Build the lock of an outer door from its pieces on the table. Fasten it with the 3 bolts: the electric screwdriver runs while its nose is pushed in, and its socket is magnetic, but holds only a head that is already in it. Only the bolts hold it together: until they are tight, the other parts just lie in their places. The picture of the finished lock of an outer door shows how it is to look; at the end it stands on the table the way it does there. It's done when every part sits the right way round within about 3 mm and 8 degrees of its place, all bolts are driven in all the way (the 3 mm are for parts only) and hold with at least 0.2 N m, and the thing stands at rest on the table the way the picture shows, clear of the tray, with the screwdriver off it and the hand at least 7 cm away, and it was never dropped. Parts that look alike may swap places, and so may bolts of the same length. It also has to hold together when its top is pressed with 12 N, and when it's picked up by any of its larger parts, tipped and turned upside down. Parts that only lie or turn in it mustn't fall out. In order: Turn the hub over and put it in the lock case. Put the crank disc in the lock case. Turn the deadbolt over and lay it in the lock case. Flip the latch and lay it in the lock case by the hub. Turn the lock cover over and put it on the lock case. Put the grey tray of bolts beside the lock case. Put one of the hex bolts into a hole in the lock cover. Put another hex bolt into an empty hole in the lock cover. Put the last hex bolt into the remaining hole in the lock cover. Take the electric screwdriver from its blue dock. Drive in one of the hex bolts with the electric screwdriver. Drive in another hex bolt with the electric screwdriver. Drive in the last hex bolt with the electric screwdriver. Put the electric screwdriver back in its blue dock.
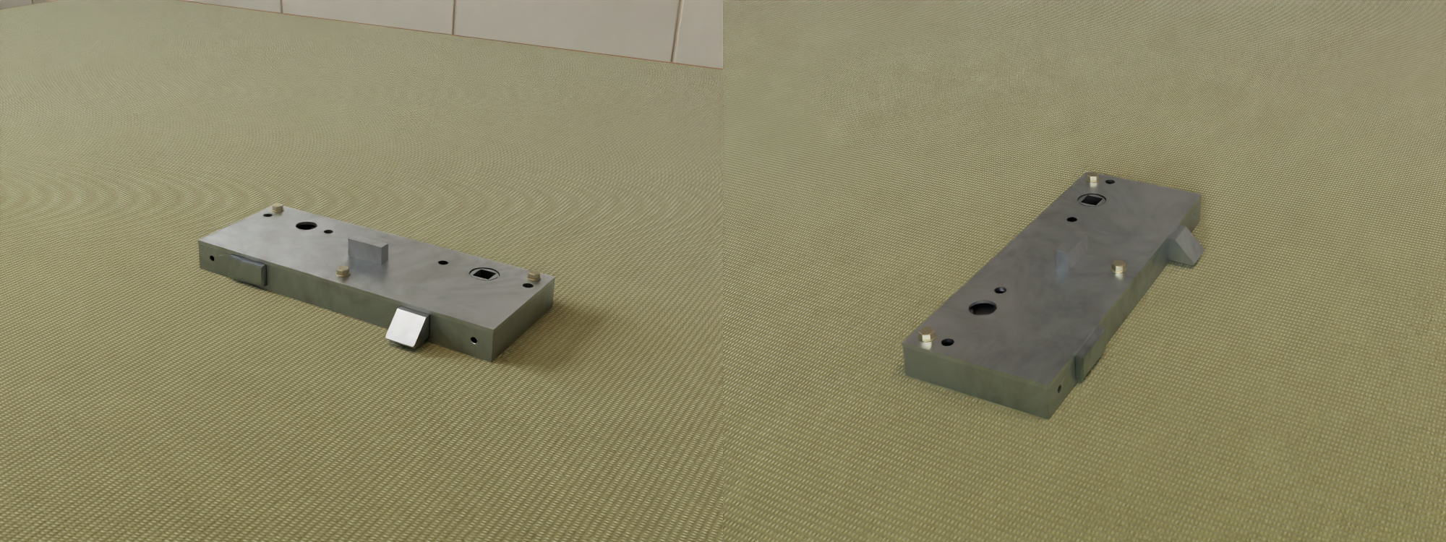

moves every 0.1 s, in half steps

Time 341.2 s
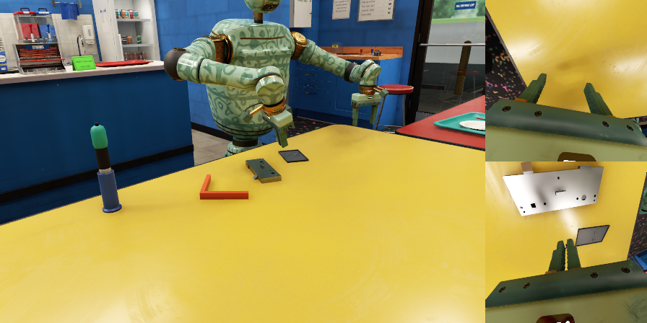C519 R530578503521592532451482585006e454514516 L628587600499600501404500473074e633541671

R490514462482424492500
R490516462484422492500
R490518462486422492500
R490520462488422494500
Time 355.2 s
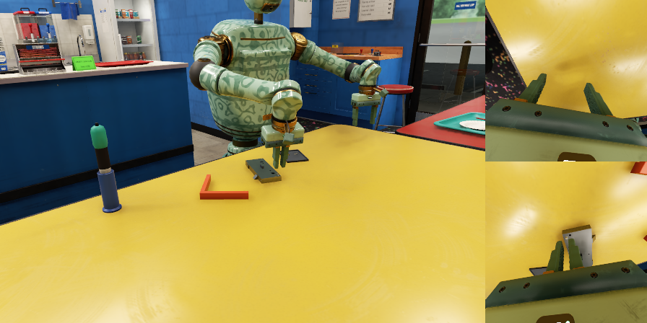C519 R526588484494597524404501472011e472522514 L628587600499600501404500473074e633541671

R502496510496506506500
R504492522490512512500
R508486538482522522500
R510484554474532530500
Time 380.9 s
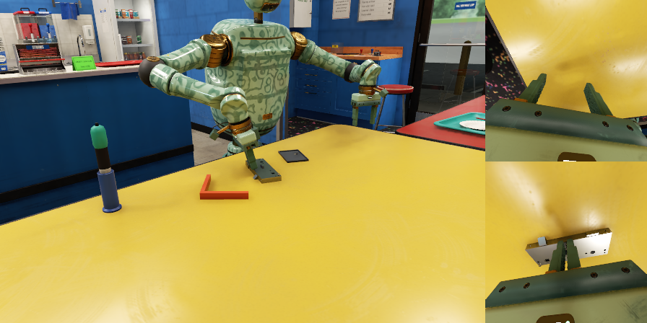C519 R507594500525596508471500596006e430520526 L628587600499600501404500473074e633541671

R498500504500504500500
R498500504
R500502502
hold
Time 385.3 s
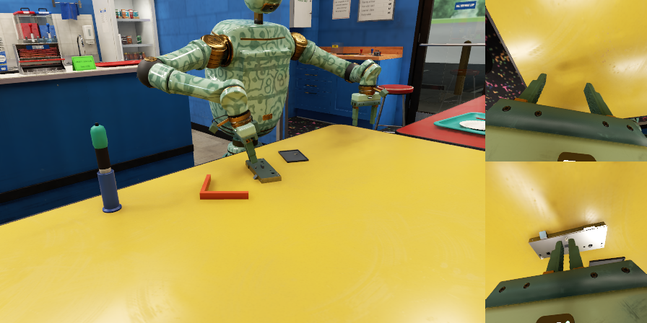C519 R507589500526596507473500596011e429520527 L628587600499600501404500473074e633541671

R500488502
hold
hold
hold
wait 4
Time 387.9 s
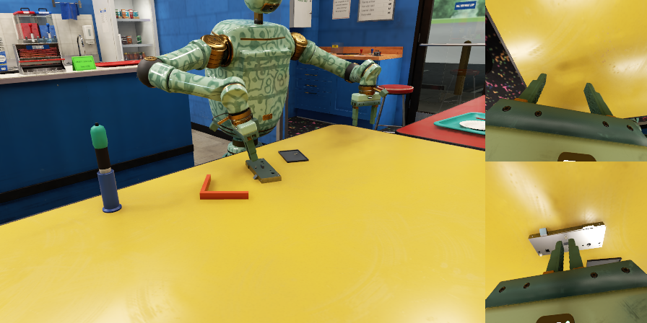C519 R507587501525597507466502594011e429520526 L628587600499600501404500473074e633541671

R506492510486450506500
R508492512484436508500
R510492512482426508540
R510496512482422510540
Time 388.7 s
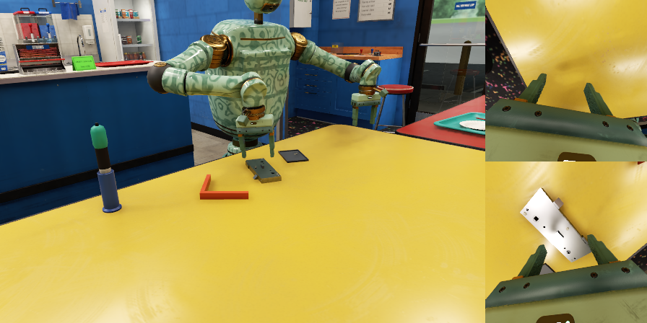C519 R512587505506600502401505511080e437524522 L628587600499600501404500473074e633541671

R510516510492430510500
R508514508496444508500
R504510504498464506500
R502506502498480504500
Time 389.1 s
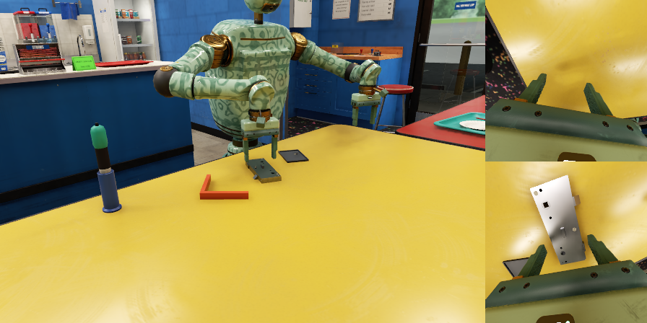C519 R514590506500600500403500476080e442527521 L628587600499600501404500473074e633541671

R500502502
hold
hold
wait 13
R500500500
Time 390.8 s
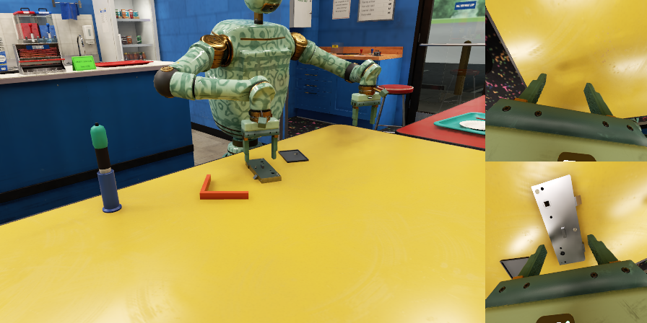C519 R514590506499600500403499474080e443528521 L628587600499600501404500473074e633541671

R500502502
R500506502
R500508502
R500510500
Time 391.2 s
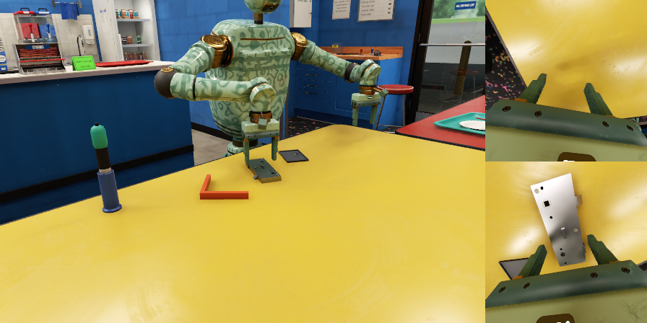C519 R514592507499600500403499474080e443528521 L628587600499600501404500473074e633541671

R500510500
R500510500
R498510500500500498500
R498510500
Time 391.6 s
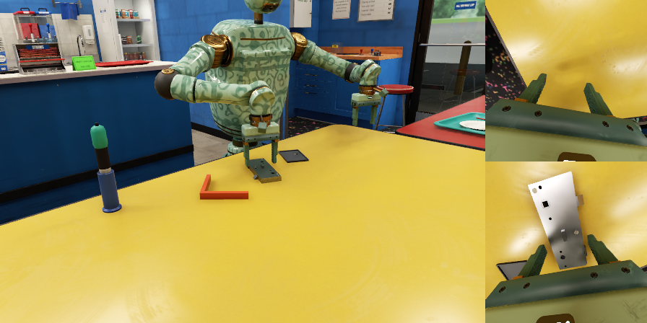C519 R514594506500600500403500474080e443529521 L628587600499600501404500473074e633541671

R500508500
R502510500
R500512502
R498510502
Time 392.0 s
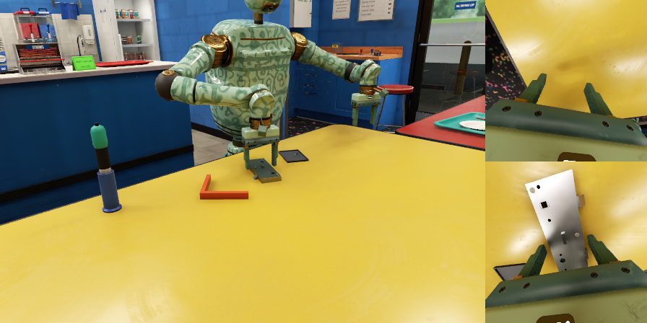C519 R514597506500600500403500474080e443530522 L628587600499600501404500473074e633541671

R498510500
R500508500
R500506500
hold
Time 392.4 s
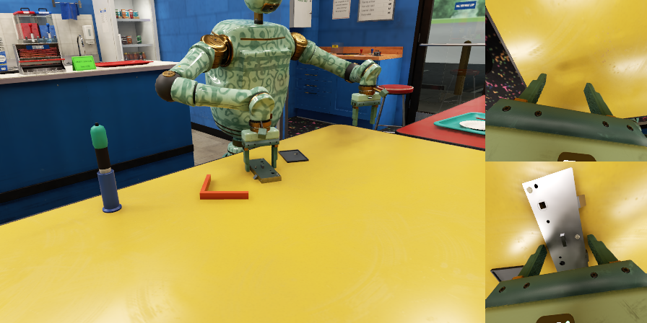C519 R514598506500600500403500474080e443531522 L628587600499600501404500473074e633541671

hold
R500498502500500500496
hold
hold
R498500500500500500496
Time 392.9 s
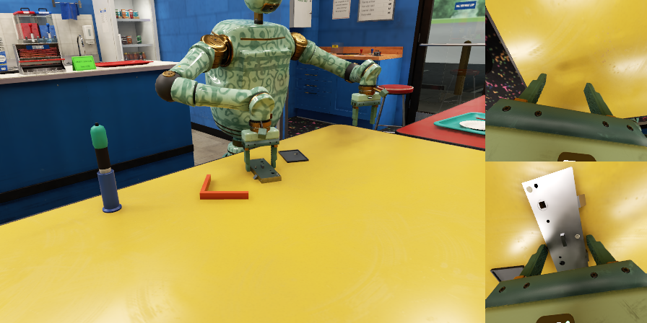C519 R514598506500600500403500474076e443531522 L628587600499600501404500473074e633541671

hold
R500500500500500500496
hold
R500498502500500500496
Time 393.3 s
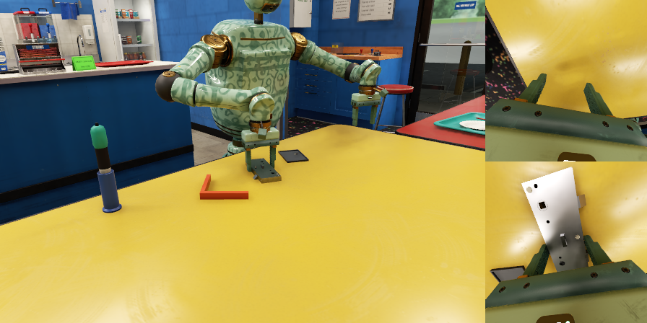C519 R514598506500600500403500474068e443531522 L628587600499600501404500473074e633541671

hold
R500500500500500500496
hold
hold
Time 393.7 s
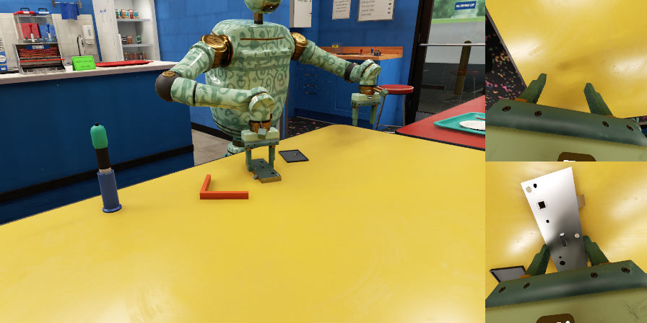C519 R514598506500600500404500474063e443531522 L628587600499600501404500473074e633541671

hold
R500500500500500500496
hold
hold
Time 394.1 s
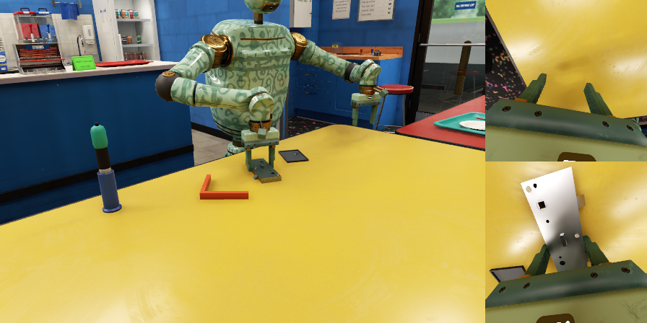C519 R514598506500600500404500474063e443531522 L628587600499600501404500473074e633541671

R500500500500500500514
R500500500500500500513
hold
hold
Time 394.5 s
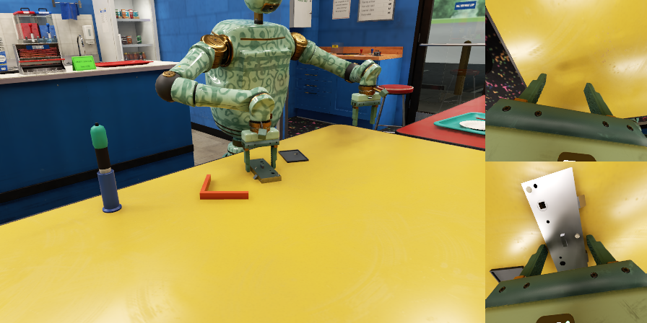C519 R514598506500600500404500474076e443531522 L628587600499600501404500473074e633541671

hold
R500494500
R500488500
R502478500
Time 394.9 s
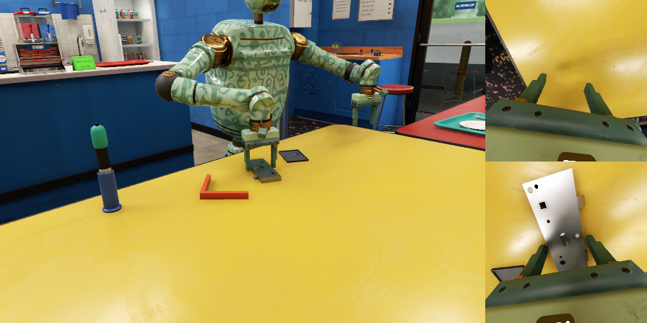C519 R514597506500600500404500474076e443531522 L628587600499600501404500473074e633541671

R502468502
R502460502
R500460500
R500468498
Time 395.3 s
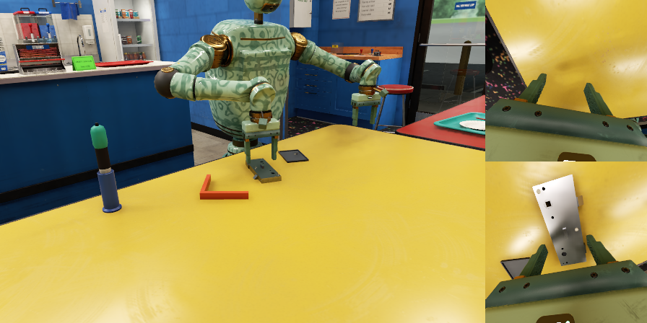C519 R514590506500600500404500474076e443528521 L628587600499600501404500473074e633541671

R500480500
R500490502
hold
hold
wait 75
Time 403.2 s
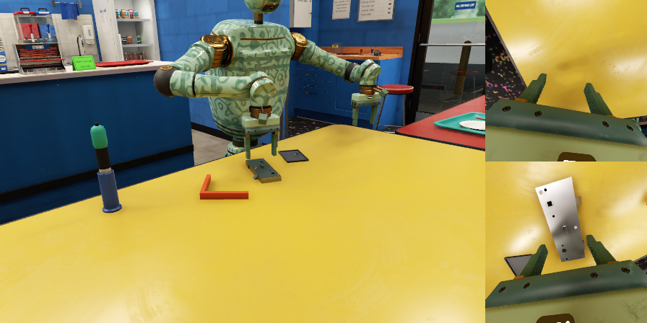C519 R514587506500600500404500474076e443527521 L628587600499600501404500473074e633541671

B500507500
B500520500
B500534500
B500544500
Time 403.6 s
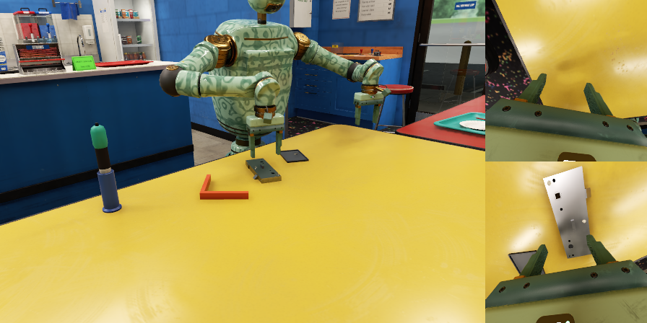C519 R520587511500600500404500474076e449527526 L633587605500600501404500473074e639541676

B500551500
B500552500
B500549500
B500540500
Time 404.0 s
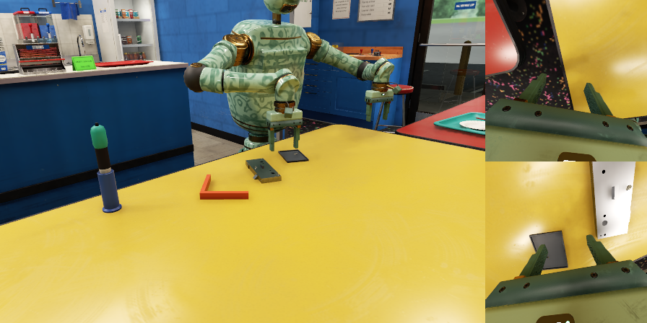C519 R537587525500600500404500474076e465527540 L650587619499600501404500473074e655541690

B500528500
R496500498 B499514500
hold
hold
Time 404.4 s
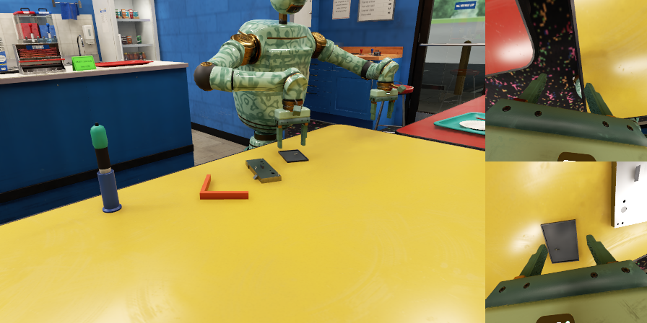C519 R542587530500600500404500474076e470527545 L655587624499600501404500473074e661541695

hold
hold
hold
hold
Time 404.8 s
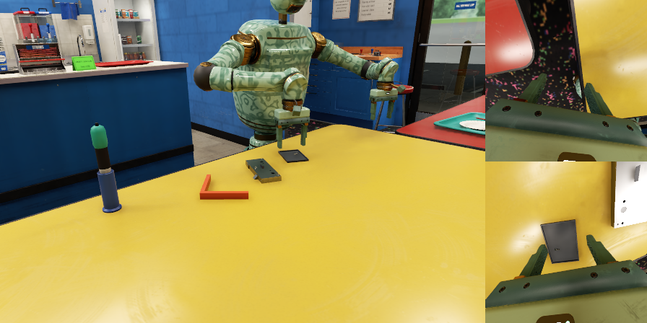C519 R542587530500600500404500474076e470527545 L655587624499600501404500473074e661541695

hold
hold
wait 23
R500496500
R500488500
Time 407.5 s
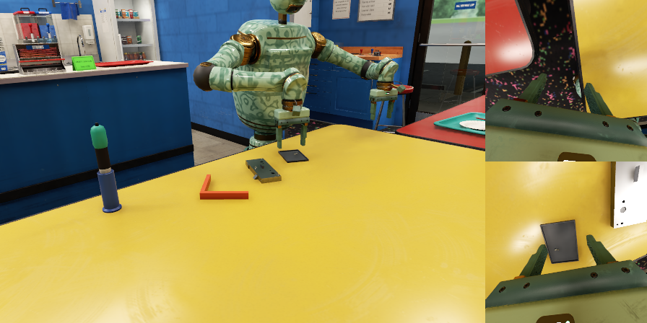C519 R542587530500600500404500474076e470527545 L655587624499600501404500473074e661541695

R498480502
R498470502
R498466500
R498470500
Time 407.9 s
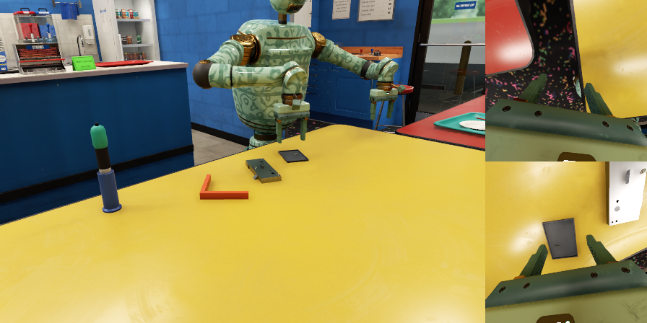C519 R542582530500600500404500474076e470524544 L655587624499600501404500473074e661541695

R500476500
hold
hold
hold
hold
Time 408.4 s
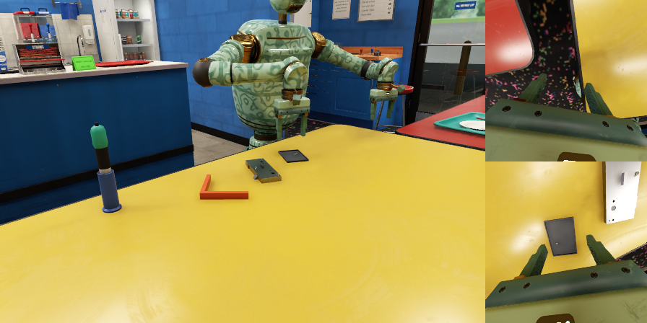C519 R542579530500600500404500474076e470523544 L655587624499600501404500473074e661541695

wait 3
R504500500500504498500
R510500496498508496500
R516502494496514492500
R524502490496520490500e502498498
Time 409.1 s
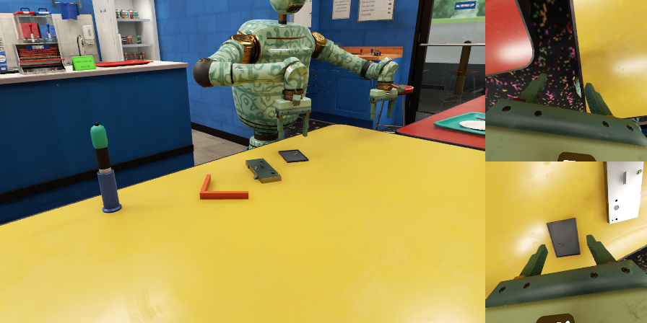C519 R544579529503600499402502479076e470524544 L655587624499600501404500473074e661541695

R530504488494524486500
R536502484494526482500e506496498
R542502482494530478500
R550500476494534476500e508498496
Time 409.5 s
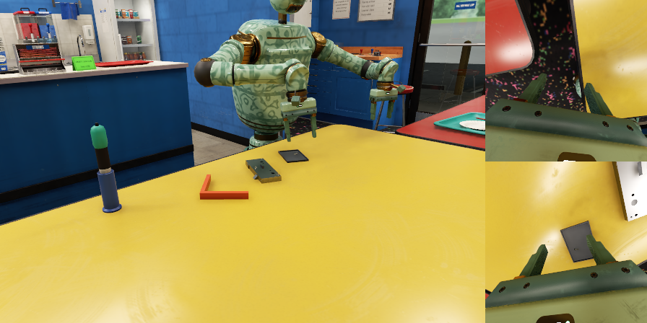C519 R551580526514599493401514498076e471523544 L655587624500600501404500473074e661541695

R556498474494536472500
R564492470492538466500e508496496
R568488468494538462500e510494496
R572482466496538456500e510494496
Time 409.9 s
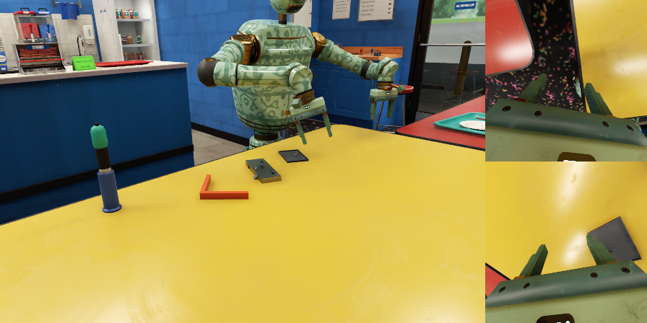C519 R564579520533593483410536524076e474523542 L655587624500600501404500473074e661541695

R576476466498536452500e510496496
R580466468498532448500e512498496
R584456474502528444500e512498496
R584450484506520440500e514496496
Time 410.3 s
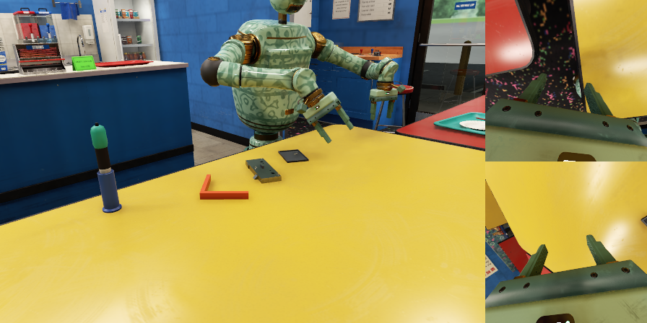C519 R581572513559576472437565543076e477522541 L655587624499600501404500473074e661541695

R582442494508514438500e514494494
R578436506512506438500e514494494
R576434522518496440500e516496496
R568432538522486442500e518494496
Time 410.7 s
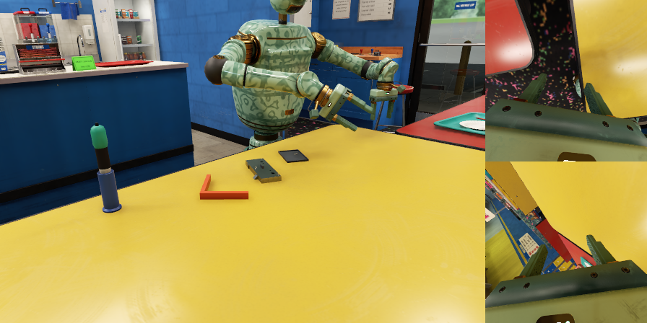C519 R598560514585547475472580553076e481521540 L655587624499600501404500473074e661541695

R556434556526476446500
R544442576530466454500
R532450588534458462500e520488494
R516460602538450472500e520488494
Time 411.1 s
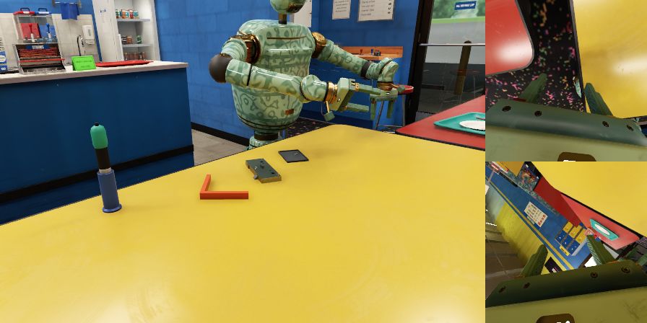C519 R608548528598518502485574565076e485519539 L655587624499600501404500473074e661541695

R502476618538440486500e526490494
R492492630536432502500e538484494
R480516638534424522500e552480494
R462538632528422542500e558476494
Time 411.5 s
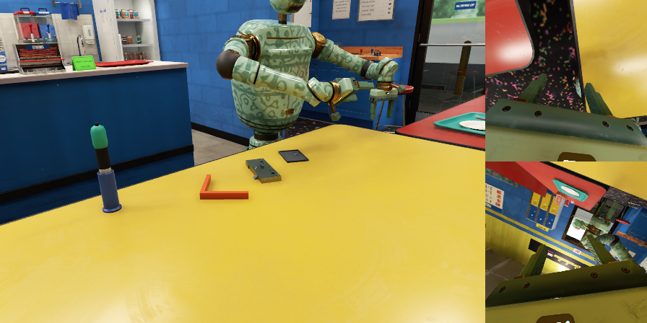C519 R607546555586511550452555569076e492516538 L655587624500600501404500473074e661541695

R440556612520426560500e560472496
R420568586512434576500e558468498
R406570558504444590500e558466500
R398570530492454600500e558466504
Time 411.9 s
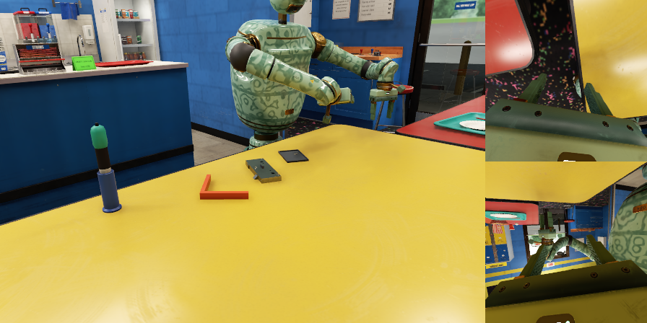C519 R592560574540537584408509539076e503511537 L655587624499600501404500473074e661541695

R394560500482464606500e556464506
R394546476470476608500e552464508
R400532456460488608500e548466510
R408514442452498604500e546464512
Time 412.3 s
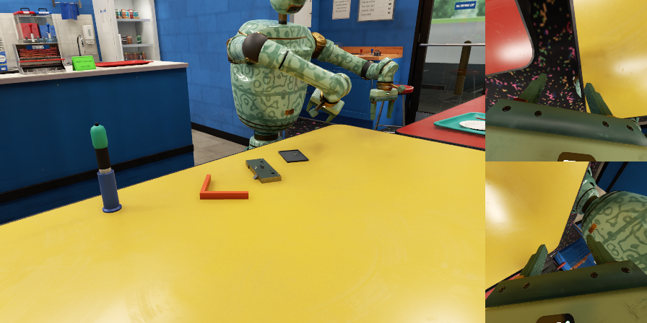C519 R569570570485562577422445529076e513504539 L655587624499600501404500473074e661541695

R418498436446506598500e544464514
R432486434440512590500e542466516
R444474436436518582500e538468516
R452466440436522574500e534472516
